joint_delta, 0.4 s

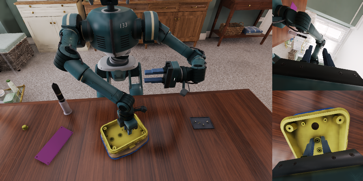R joints 93 -7 -125 64 -70 60 -55, 488 53 802, 0 0 -100, 87 49 0, 25. L joints 36 56 -28 104 146 -63 27, 429 147 1098, -1 -100 -1, 11 -1 99, 35. Torso joints 376. Base. Camera 897 65 1462, -73 6 -68, 8 100 0

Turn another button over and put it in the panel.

R498498500497500500500514 L499500501500501500499500
